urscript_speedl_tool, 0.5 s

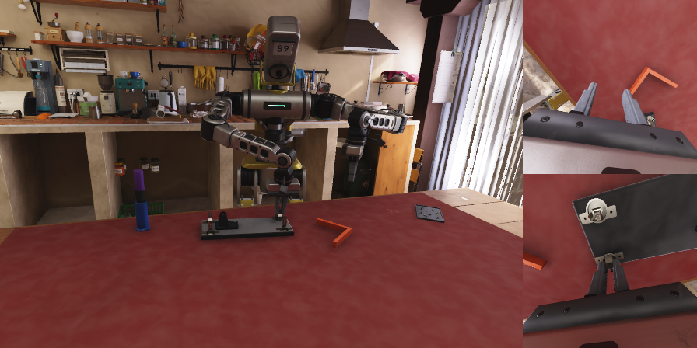R 81 459 1077, -3 98 18, -99 0 -17, 12. L 345 340 1139, 0 100 0, -38 0 -92, 46. Base. Camera 1274, 1 29 96, 100 -3 0

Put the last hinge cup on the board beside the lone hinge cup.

speedl(in_tool([-0.012, -0.001, 0.010, 0.00, 0.31, 0.00]), a=5) # right
rq_move(254) # right
speedl(in_tool([0.000, 0.000, 0.000, 0.00, 0.00, 0.00]), a=5) # left
rq_move(148) # left
set_base([0.000, 0.000, 0.000])
